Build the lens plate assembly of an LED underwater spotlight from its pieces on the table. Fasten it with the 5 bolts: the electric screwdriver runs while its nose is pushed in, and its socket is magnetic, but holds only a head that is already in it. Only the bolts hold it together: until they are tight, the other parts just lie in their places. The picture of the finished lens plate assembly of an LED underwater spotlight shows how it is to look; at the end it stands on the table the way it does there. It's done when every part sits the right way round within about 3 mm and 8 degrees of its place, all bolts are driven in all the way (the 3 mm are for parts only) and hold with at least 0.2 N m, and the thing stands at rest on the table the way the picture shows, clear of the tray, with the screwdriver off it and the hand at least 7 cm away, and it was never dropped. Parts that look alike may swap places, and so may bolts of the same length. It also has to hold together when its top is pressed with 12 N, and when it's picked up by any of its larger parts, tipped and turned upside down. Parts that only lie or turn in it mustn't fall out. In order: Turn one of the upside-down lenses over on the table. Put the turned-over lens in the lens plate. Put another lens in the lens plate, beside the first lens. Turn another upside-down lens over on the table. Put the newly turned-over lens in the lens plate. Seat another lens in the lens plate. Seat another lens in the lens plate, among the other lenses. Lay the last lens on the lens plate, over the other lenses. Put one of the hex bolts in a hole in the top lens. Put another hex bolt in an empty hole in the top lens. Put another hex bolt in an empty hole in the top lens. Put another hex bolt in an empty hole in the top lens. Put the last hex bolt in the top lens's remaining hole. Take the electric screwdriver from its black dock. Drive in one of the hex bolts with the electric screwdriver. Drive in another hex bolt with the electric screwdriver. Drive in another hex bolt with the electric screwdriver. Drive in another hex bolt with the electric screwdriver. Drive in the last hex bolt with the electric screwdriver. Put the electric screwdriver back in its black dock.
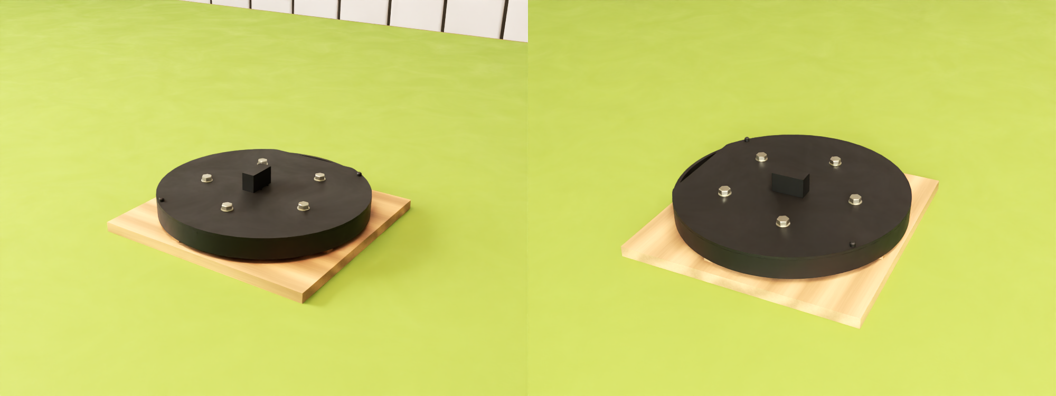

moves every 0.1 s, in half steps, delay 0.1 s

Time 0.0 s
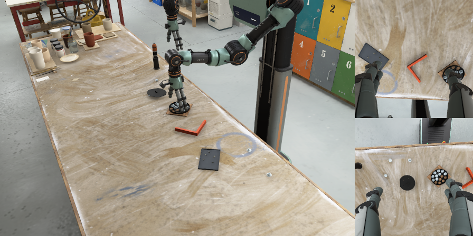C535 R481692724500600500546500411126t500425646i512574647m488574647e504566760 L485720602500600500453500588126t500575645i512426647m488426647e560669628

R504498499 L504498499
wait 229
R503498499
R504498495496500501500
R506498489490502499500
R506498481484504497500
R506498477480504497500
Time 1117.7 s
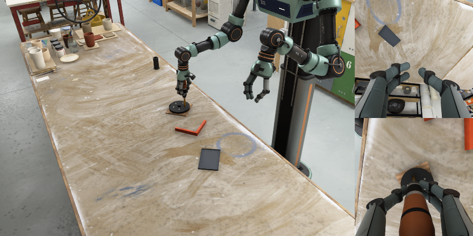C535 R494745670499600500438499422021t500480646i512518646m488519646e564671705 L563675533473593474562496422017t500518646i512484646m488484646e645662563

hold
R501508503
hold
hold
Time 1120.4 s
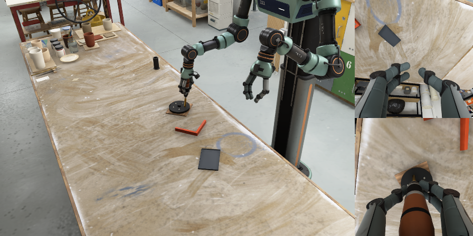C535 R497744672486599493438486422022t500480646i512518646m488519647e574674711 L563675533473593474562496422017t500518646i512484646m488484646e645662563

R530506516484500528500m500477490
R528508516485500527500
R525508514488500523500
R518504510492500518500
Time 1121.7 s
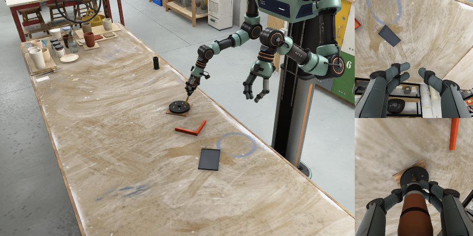C535 R504745676462590481445461426022t500480646i512518646m488519646e595676722 L563675533473593474562496422017t500518646i512484646m488484646e645662563

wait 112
R500496500501500498500
R498492499502500494500
R494488498505500491500
R491484497506500489500
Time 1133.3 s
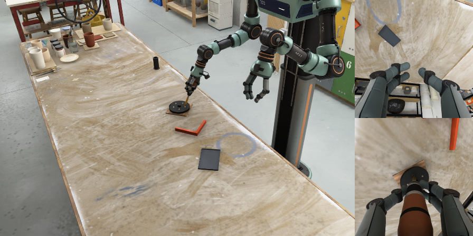C535 R504745675463591481445463425022t500480646i512518646m488519646e594676722 L563675533473593474562496422017t500518646i512484646m488484646e645662563

R487482494507500485500
R487480494508500484500
R487478496508500484500
R488474498507500485500
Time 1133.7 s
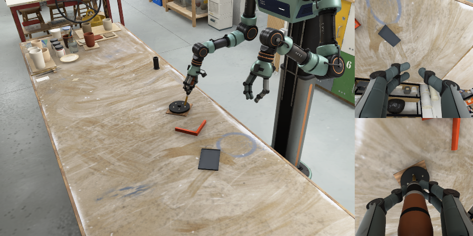C535 R501742674472595486442472424022t500480646i512518646m488519646e588676718 L563675533473593474562496422017t500518646i512484646m488484646e645662563

R488466504507500485500
R489456513506500487500
R491446522505500491500
R491442535504500493500
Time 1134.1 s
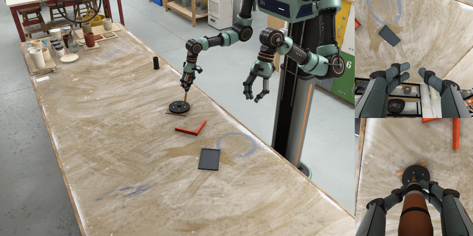C535 R499736675483598491439482423022t500480646i512518646m488519646e580676717 L563675533473593474562496422017t500518646i512484646m488484646e645662563

R489444547503500492500
R486456561503500492500
R481470576503500492500
R477482587504500495500
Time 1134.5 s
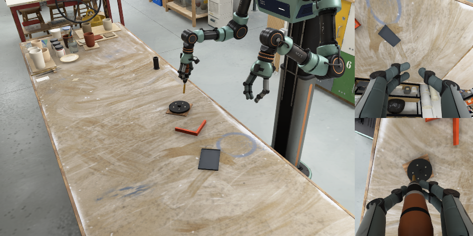C535 R496725684488599493438487422022t500480646i512518646m488519646e574674725 L563675533473593474562496422017t500518646i512484646m488484646e646662563

R477490596504500495500
R479494603502500494500
R479496603501500496500
R479498603503500497500
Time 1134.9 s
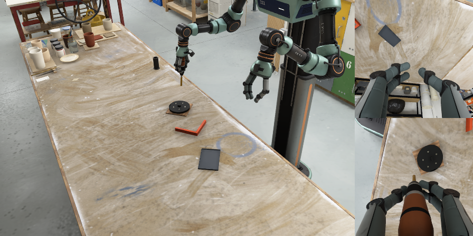C535 R491723703492600495438491422022t500480646i512518646m488519646e567668743 L563675533473593474562496422017t500518646i512484646m488484646e646662563

R478498598503500497500
R476496599502500494500
R477494596502500494500
R476494597503500497500
